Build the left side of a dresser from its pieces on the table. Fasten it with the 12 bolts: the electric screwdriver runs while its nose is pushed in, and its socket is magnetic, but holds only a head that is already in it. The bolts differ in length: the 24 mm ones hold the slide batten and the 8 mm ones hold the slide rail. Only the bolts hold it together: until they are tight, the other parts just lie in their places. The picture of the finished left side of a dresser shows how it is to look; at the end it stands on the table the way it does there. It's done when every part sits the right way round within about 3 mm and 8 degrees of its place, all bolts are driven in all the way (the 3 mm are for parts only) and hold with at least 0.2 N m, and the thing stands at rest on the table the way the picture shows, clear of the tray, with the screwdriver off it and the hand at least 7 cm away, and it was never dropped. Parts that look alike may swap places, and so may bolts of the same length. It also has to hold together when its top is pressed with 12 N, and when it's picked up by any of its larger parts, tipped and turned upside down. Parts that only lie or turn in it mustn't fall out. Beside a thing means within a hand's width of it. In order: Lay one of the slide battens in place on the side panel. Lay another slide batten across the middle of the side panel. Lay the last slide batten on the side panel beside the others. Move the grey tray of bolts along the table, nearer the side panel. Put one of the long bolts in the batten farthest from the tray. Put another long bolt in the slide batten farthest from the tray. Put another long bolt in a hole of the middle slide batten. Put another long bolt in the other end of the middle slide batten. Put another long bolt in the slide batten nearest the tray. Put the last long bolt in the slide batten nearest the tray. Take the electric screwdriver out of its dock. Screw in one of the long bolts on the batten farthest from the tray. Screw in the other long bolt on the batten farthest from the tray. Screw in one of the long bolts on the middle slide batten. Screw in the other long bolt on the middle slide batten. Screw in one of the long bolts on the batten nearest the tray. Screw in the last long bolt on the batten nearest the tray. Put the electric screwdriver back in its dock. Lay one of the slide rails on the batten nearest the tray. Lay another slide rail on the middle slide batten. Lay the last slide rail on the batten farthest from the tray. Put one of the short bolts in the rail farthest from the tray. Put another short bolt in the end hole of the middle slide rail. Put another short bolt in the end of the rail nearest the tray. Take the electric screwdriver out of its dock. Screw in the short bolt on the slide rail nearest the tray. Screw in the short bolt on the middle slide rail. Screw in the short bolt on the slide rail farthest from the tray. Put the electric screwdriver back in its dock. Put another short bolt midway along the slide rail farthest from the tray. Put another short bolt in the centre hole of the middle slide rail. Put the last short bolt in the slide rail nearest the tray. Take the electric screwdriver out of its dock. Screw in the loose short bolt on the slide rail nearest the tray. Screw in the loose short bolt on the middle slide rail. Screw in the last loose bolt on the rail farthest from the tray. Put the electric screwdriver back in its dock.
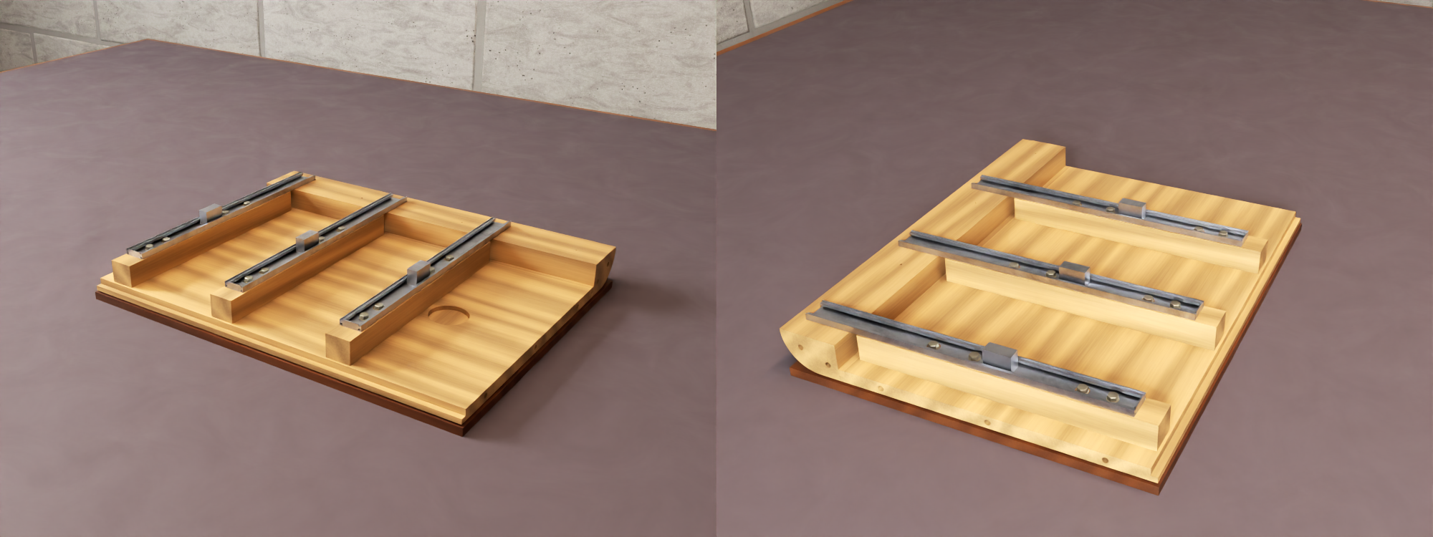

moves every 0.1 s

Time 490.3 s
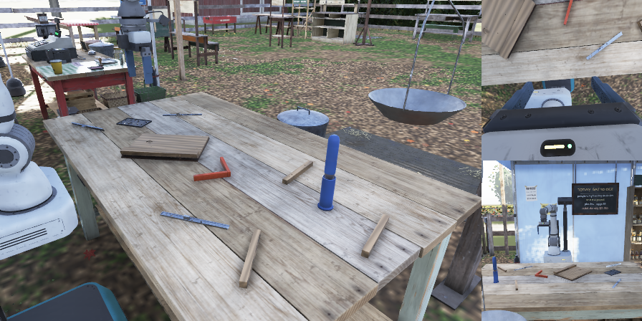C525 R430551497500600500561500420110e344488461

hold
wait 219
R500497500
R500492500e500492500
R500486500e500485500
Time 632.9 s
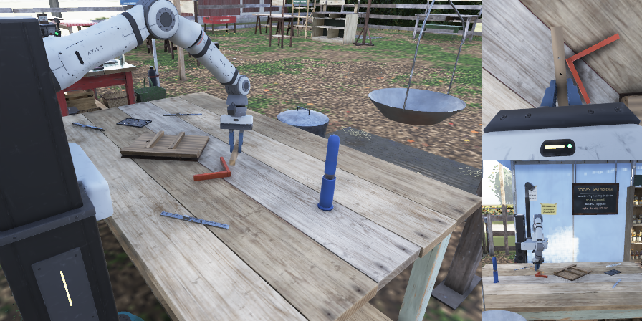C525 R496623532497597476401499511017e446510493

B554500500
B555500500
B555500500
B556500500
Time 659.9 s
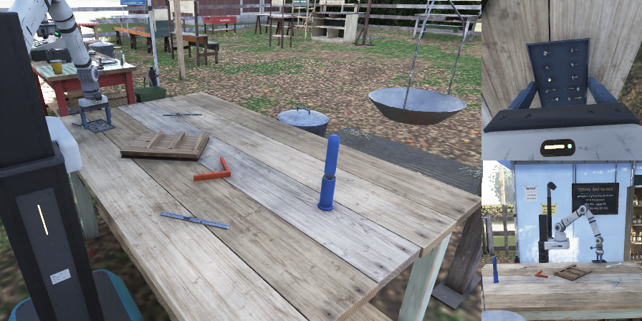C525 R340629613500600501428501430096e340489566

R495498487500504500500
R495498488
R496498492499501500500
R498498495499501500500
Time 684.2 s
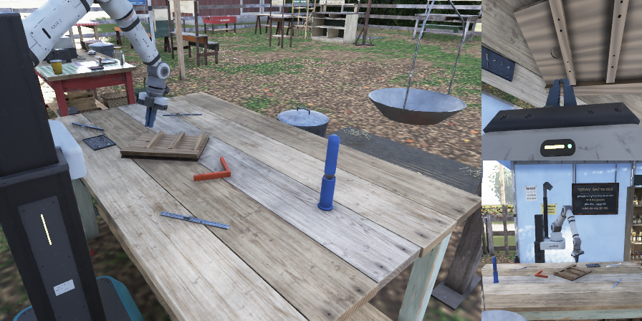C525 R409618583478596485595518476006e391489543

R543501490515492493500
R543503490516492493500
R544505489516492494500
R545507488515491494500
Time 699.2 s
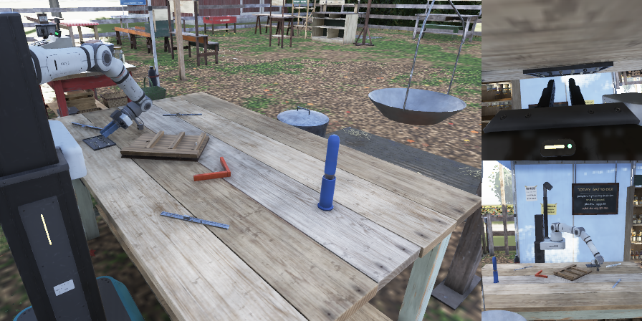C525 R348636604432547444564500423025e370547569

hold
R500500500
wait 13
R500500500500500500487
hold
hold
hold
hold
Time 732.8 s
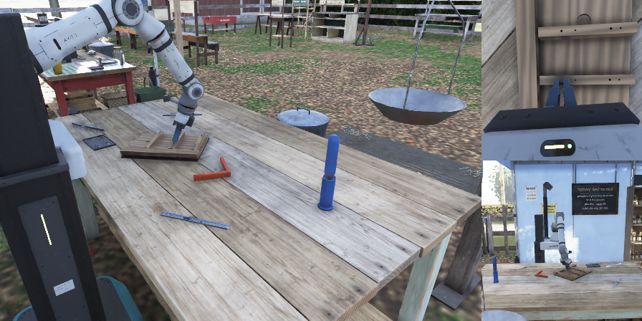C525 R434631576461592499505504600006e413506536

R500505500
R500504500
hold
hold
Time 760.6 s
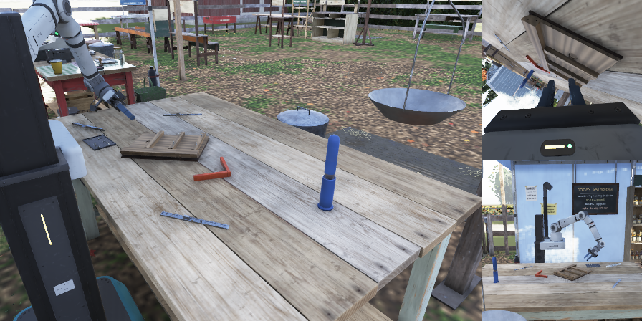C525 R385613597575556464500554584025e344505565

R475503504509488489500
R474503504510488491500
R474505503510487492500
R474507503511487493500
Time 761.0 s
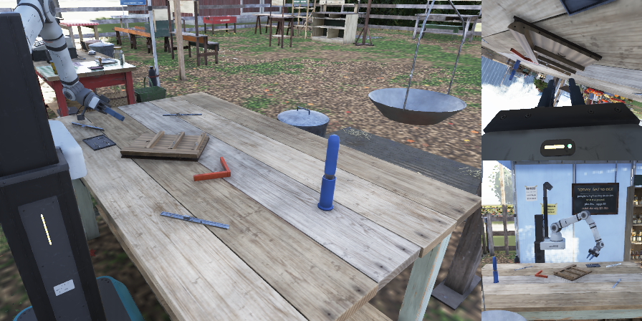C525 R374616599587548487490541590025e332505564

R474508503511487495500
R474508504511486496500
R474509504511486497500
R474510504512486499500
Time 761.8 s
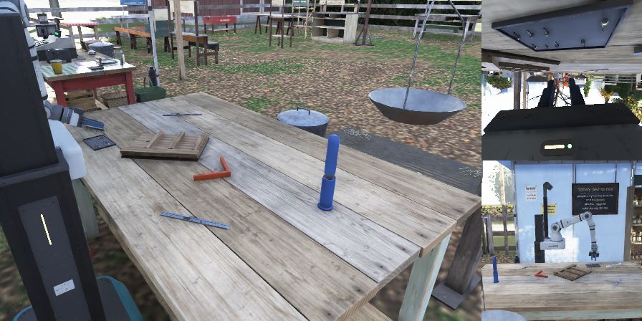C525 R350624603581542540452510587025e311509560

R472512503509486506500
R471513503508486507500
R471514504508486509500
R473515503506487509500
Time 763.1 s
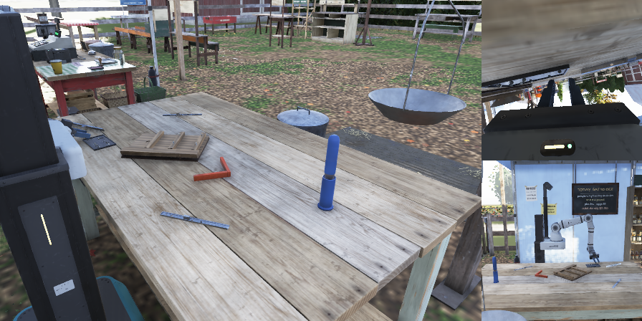C525 R332635605556546569428485568025e302515558

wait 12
R500500500500500500487
hold
hold
hold
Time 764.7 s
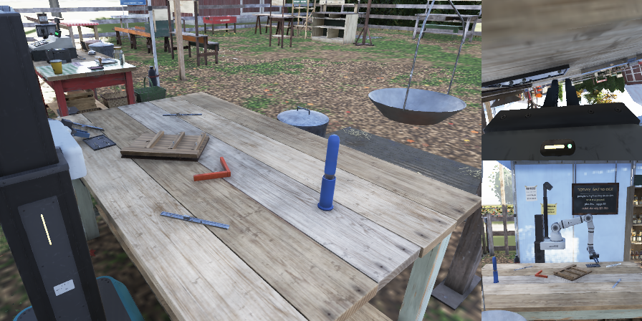C525 R331635605556546569428485568012e302515558

hold
R500501500
R500502500
R500505500
R500507500
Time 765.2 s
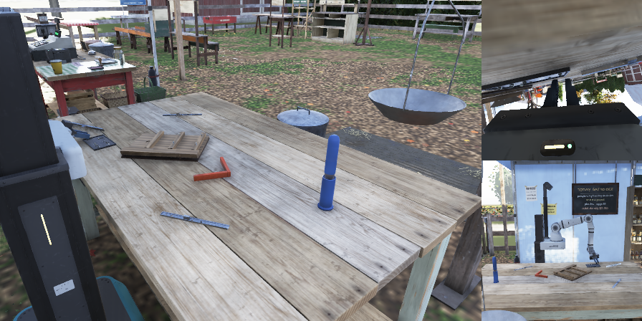C525 R331637605556546569428485568012e302516559

R500507499
R500506499
R499504500
R500502500
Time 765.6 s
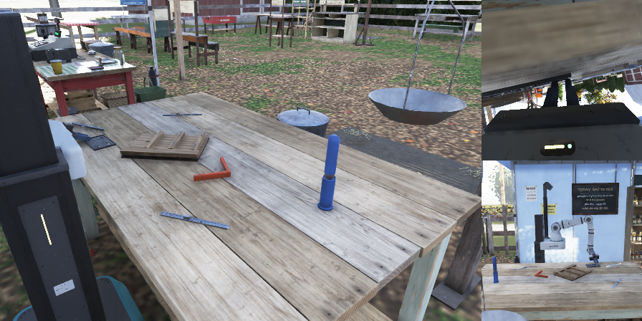C525 R331639605556546569428485568012e301519559

R500501500
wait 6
R500501500500500500488
hold
hold
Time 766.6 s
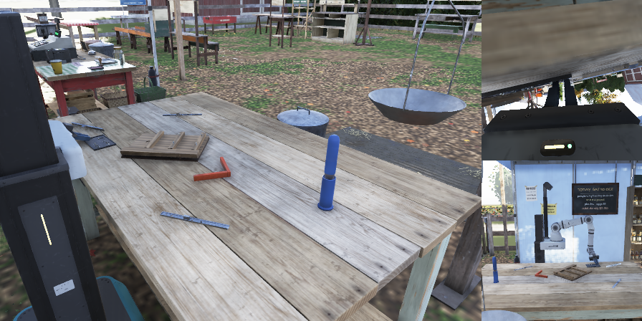C525 R331639605556546569428486568006e301520559

hold
R500500500
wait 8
R500499500
R500497500
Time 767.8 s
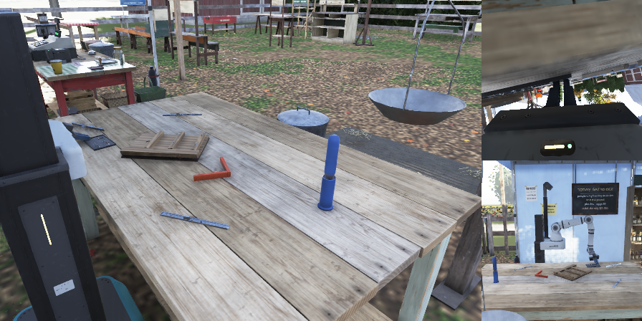C525 R331639605556546569428485568006e301519559

R501493500499501500500
R503489499499502499500
R506487498498504498500
R510487496496506496500
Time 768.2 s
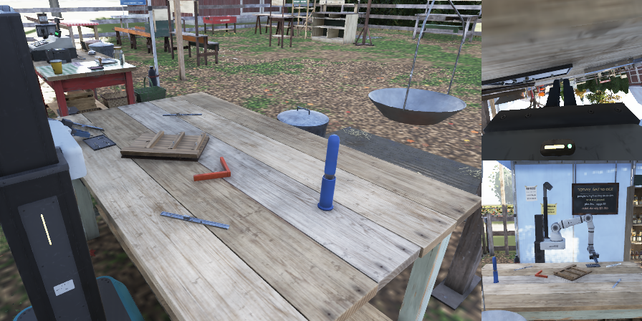C525 R333635604560547565431489571006e302515558

R514487495494509494500
R518490494492512493500
R520492493490514494500
R520492492489515495500
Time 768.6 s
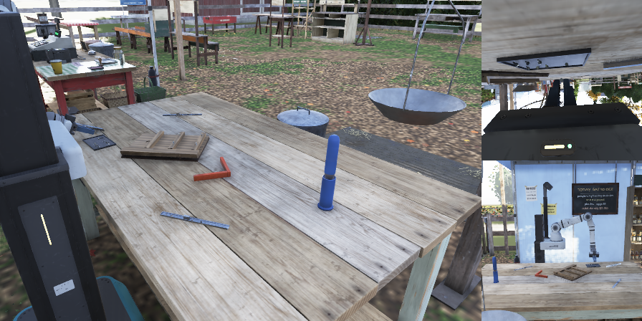C525 R340631601573547550442503582006e304511558

R520491491489514496500
R520491491489514497500
R521492491488514498500
R520493491488514499500
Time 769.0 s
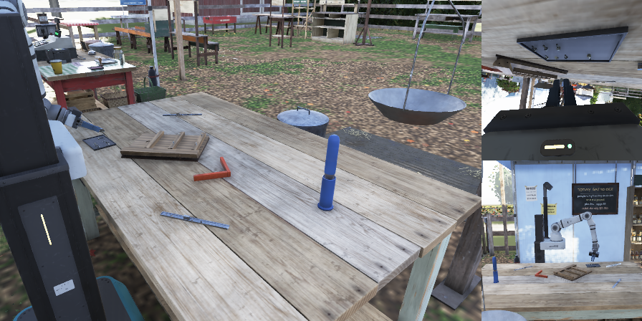C525 R349627598583550525461520590006e310508559

R519493490488514501500
R519493491488514502500
R519493491488513504500
R518494491488513505500
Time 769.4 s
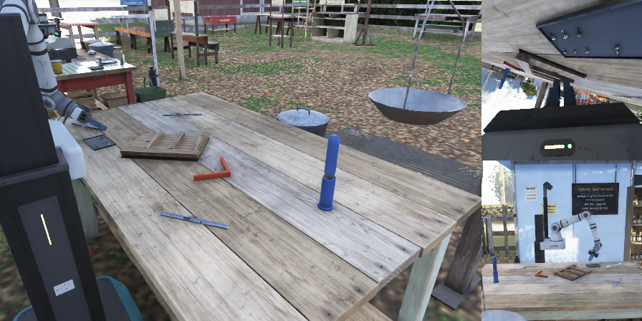C525 R358624593583556495480537591006e318506561

R518494491488513506500
R518494491489513507500
R518494491490513509500
R518495491491512510500
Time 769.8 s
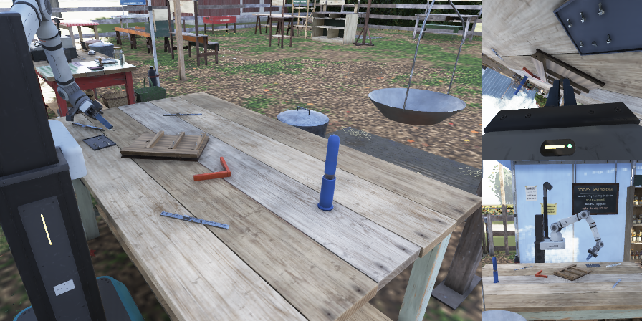C525 R365622589574561473492549587006e329503563

R518496491492512511500
R517497492492512512500
R517497493493511513500
R517497493495511514500
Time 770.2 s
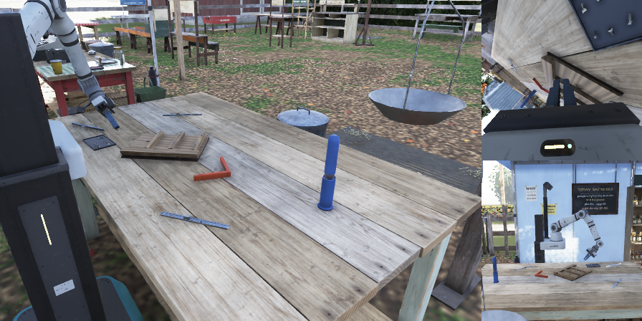C525 R373620586553570452497559581006e342502563

R517498493496511514500
R517498493498510515500
R517498494499510515500
R517499494501510515500
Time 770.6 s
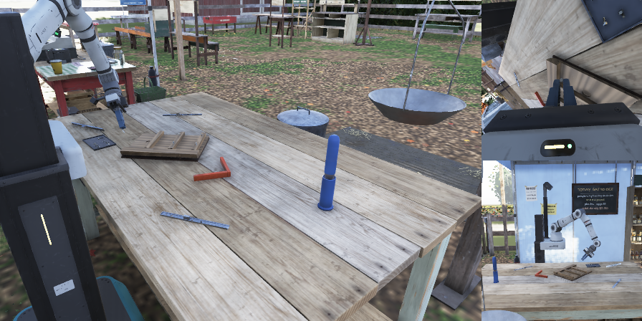C525 R381619583528577443496560580006e355499562

R517501495502509516500
R517501495504509516500
R517501496506509515500
R517501496507508515500
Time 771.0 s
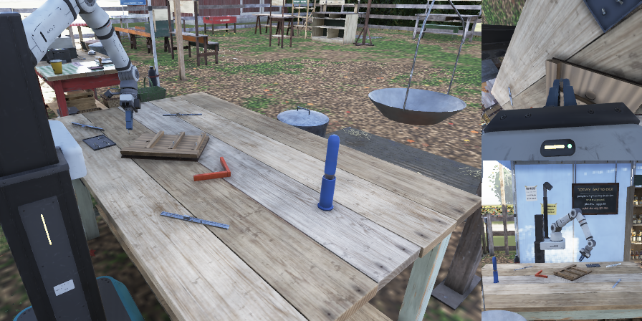C525 R388620581502585447493553584006e369497558

R518501497508508514500
R519502497510508513500
R519503498512507512500
R518503498513507512500
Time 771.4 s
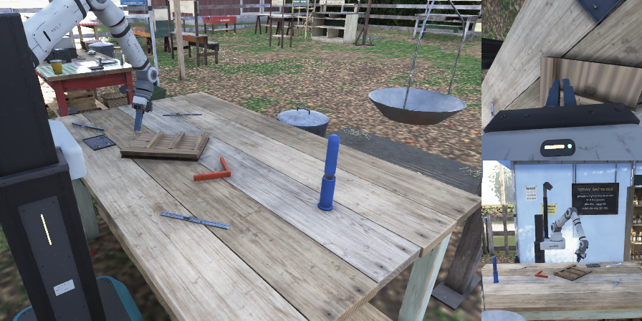C525 R396621580479590462494538592006e382495552

R518504498514507511500
R519504498514506509500
R519504498515506507500
R519504499516506506500
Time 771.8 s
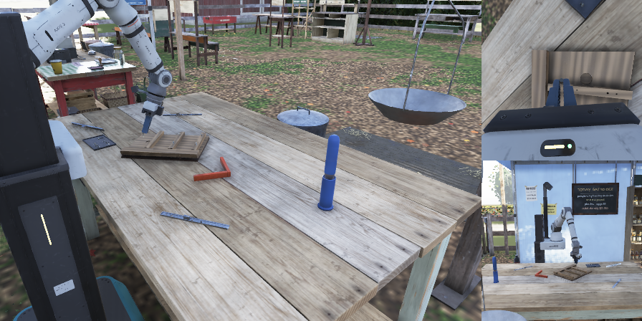C525 R404623579464592485499516599006e393493545

R518505499514506504500
R515506500511505502500
R510506501508503501500
R505505500
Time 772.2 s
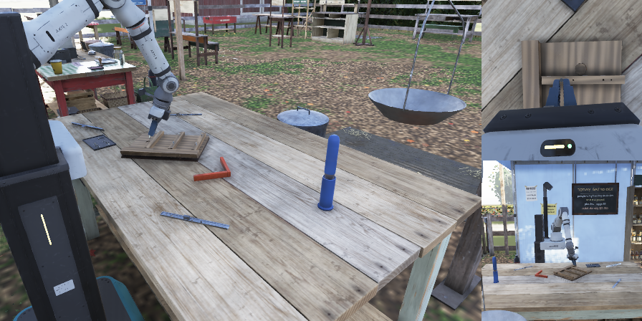C525 R409626579461592501505501600006e400493540

R502504500502501500500
hold
hold
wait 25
R500501500
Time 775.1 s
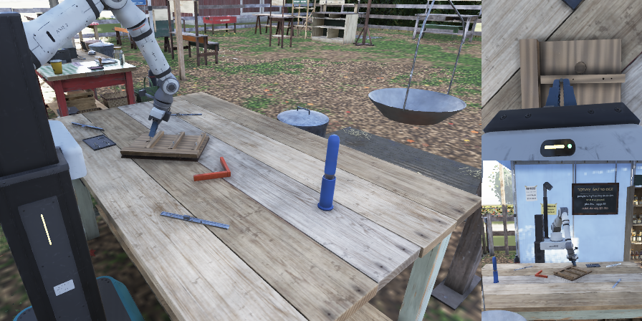C525 R410626579461592502505500600006e401494539

R500502499
R501503499
R501504499
R500505499
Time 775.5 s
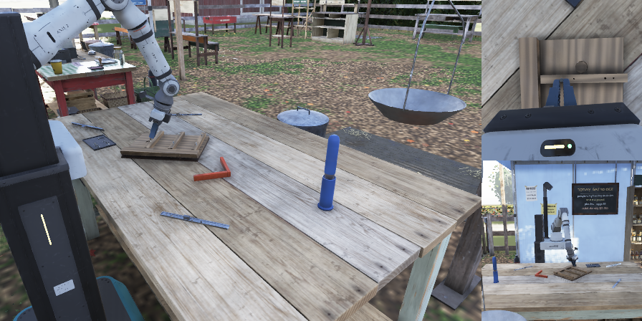C525 R410628579461592502505500600006e401495540

R500505499
R500504500
R500504500
R500505500
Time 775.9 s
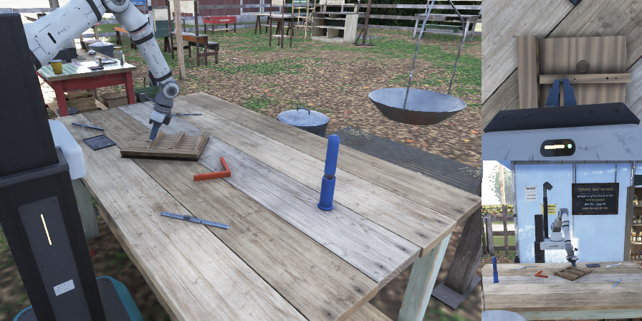C525 R410630578461592502505500600006e402496540

R500506500
R500506500
R500505500
R500504500
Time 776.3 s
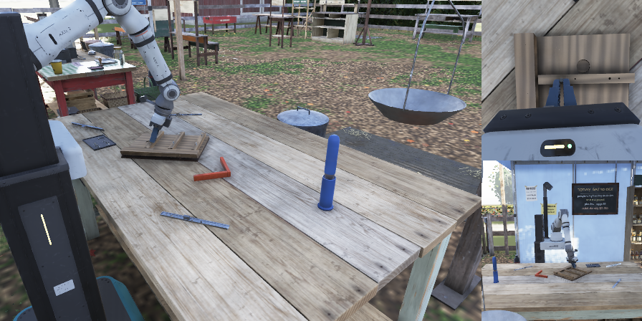C525 R410632579461592502505500600006e403498541

R500503500
hold
hold
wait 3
R500500500500500500514
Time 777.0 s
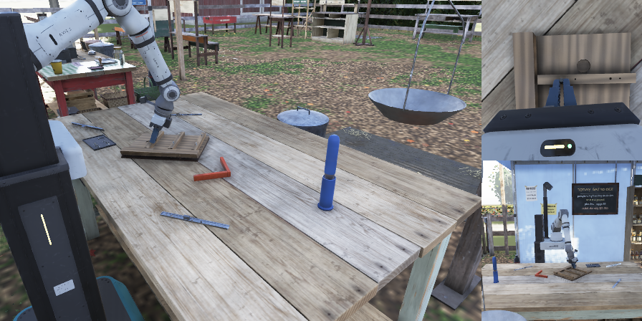C525 R410633579461592502505500600006e403499541

R500500500500500500507
hold
hold
hold
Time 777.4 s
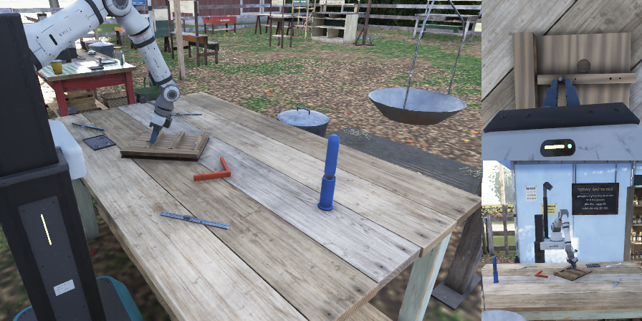C525 R410633579461592502505500600013e403499541

hold
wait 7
R500497499
R499495499
R498491500498499500500
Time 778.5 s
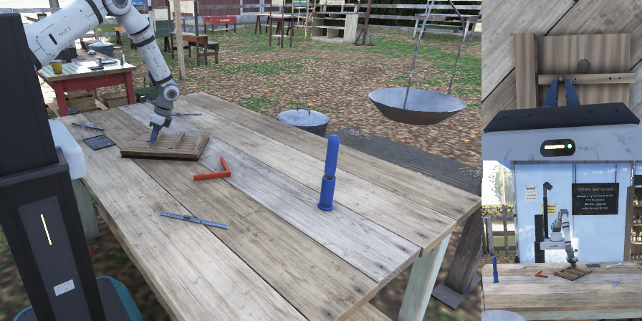C525 R410632578461592502505500600013e403498541

R496488501496498499512
R493486501493497499500
R489487501490495498500
R485489502487494496500
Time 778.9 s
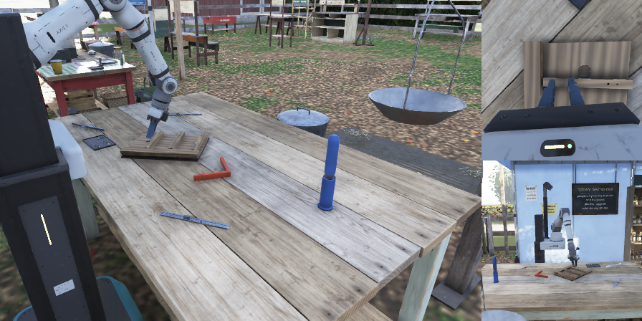C525 R407627579463592491501510599025e398495543

R482491503485493495500
R481492503484493494500
R482493503485493492500
R483492502487492490500
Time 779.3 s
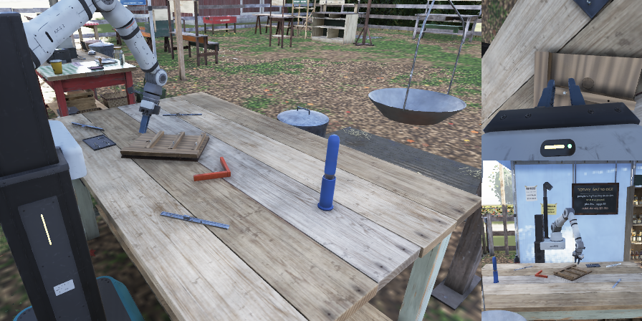C525 R399623580474591467493533594025e387496550

R483492502488492489500
R483493503488492488500
R484494504489492487500
R484494504491491486500
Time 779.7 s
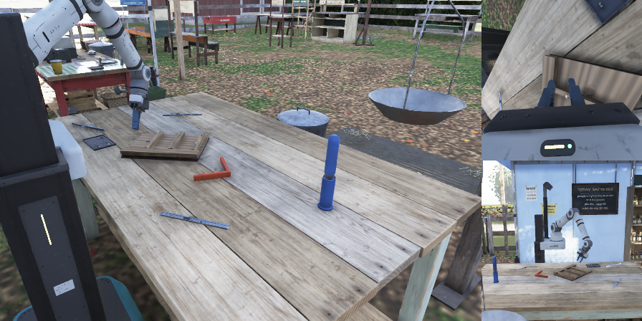C525 R392620581495586449490550586025e375497556

R484495504493491485500
R484496505495491485500
R485497506496490485500
R486498507497490485500
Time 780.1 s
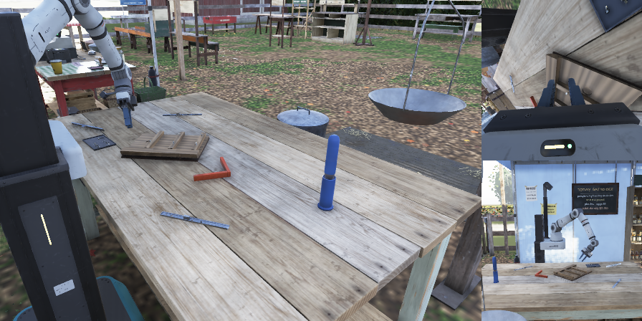C525 R385618584522580444490559580025e362498560

R486499507498490485500
R486499507500490485500
R485500507502489485500
R485502507504488486500
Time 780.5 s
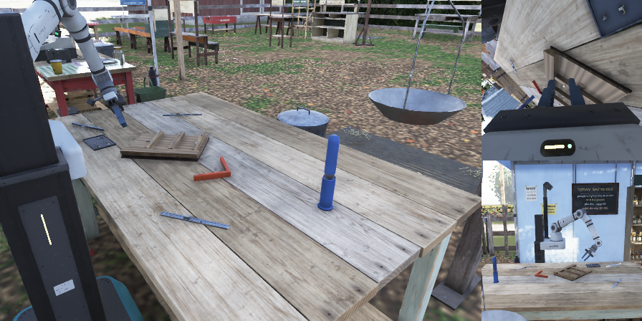C525 R379618587548572449492561578025e349500563

R485503508505488487500
R485504508506488487500
R484504508507488488500
R484505508508488489500
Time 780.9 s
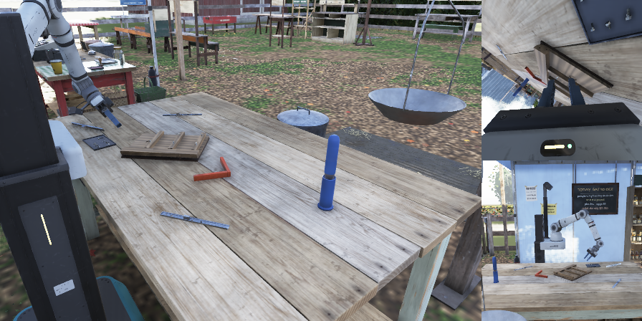C525 R373619590569564466489556582025e337502563

R484505509509487490500
R484506509510487491500
R484506510511487493500
R484507510511487495500
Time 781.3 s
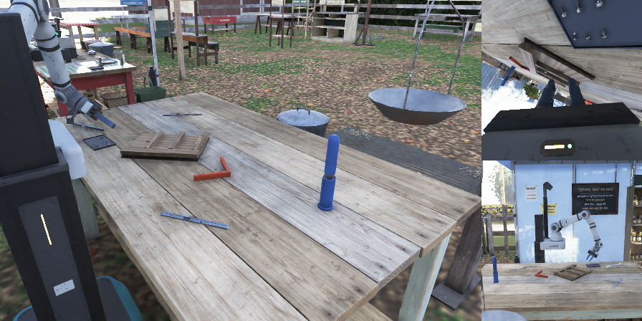C525 R365622595581557489479546587025e326504562

R484507510511486495500
R484508510512486496500
R483509509512486498500
R483509509512486499500
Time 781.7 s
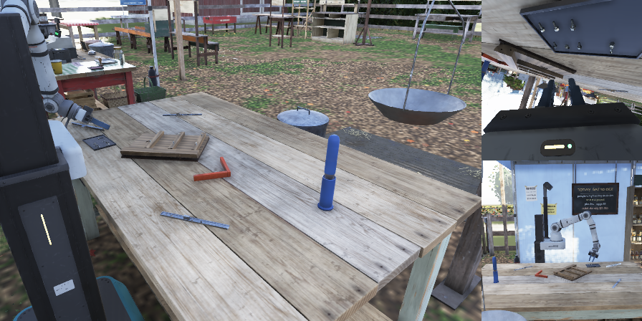C525 R358626599584552516463532587025e318507561

R482509510512486500500
R482509510512485502500
R482510509511485503500
R482510509510486504500
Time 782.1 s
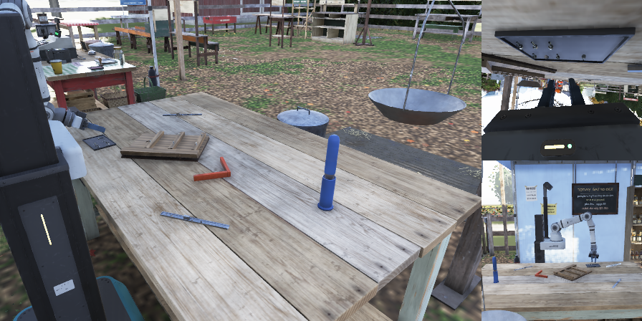C525 R350630603576548543444516581025e312510561

R483510509510487505500
R486510507508489505500
R489509505505491504500
R493507503503495502500
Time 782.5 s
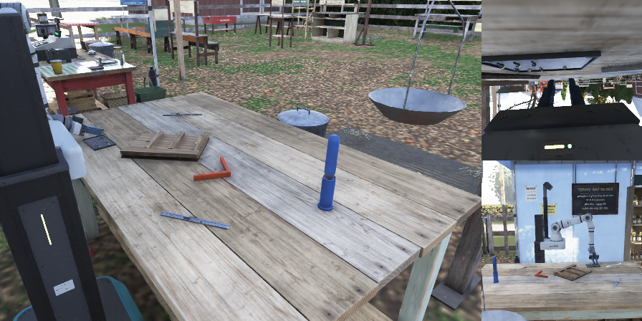C525 R344634607564547560431503572025e310514561

R496505501502498501500
hold
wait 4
R500500500
hold
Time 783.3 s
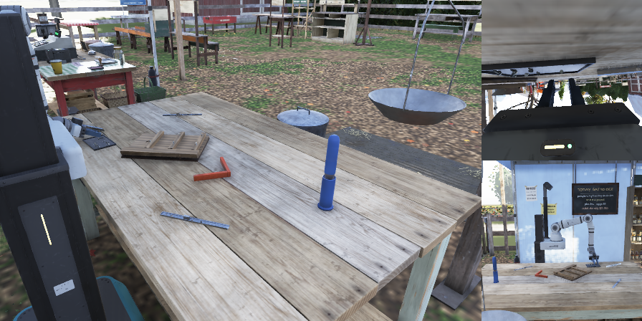C525 R343635607563547562429501571025e310515562

hold
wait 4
R500500500500499500487
hold
R501500500500500500500
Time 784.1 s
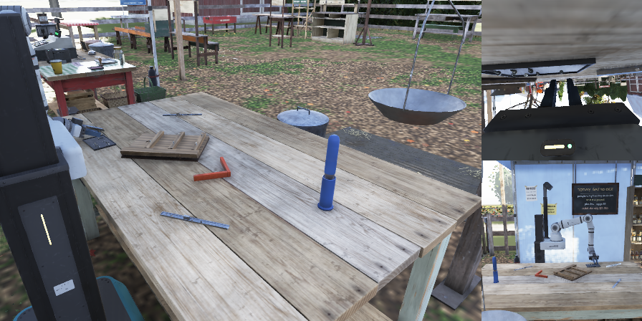C525 R343635607562547563429501570013e310515562

hold
hold
R500501500
R500502500
R499505500
